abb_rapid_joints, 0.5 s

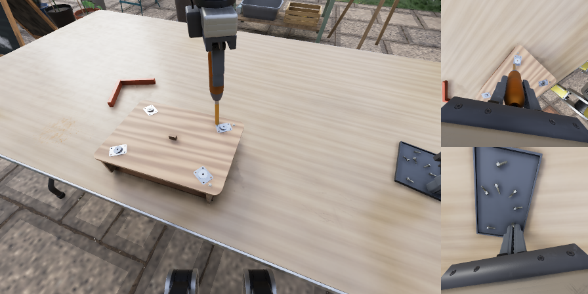R joints 49 93 -70 101 -92 69 19, 325 -501 15, 0 0 -100, -19 -98 0, 2. L joints 108 11 -96 77 -73 91 -15, 471 8 214, 1 0 -100, -99 -17 -1, 30. Torso joints 328. Base. Head 0 52. Camera 115 0 434, 62 0 -79, 0 -100 0
T_ROB_R: MoveAbsJ [49.2,93.5,-70.0,101.2,-91.7,69.3,19.4], vmax, fine, tool0;
T_ROB_R: g_MoveTo 1.8;
T_ROB_L: MoveAbsJ [107.7,11.5,-96.0,77.4,-72.9,91.2,-14.8], vmax, fine, tool0;
T_ROB_L: g_MoveTo 30.4;
Set_torso [327.8];
Set_base [0.0,0.0,0.0];
Set_head [0.0,52.0];

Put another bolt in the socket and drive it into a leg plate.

T_ROB_R: MoveAbsJ [49.2,93.4,-70.1,101.1,-91.7,69.1,19.4], vmax, fine, tool0;
T_ROB_R: g_MoveTo 0.0;
T_ROB_L: MoveAbsJ [107.6,11.1,-96.0,76.4,-72.8,91.5,-15.4], vmax, fine, tool0;
T_ROB_L: g_MoveTo 0.4;
Set_head [-0.1,52.0];
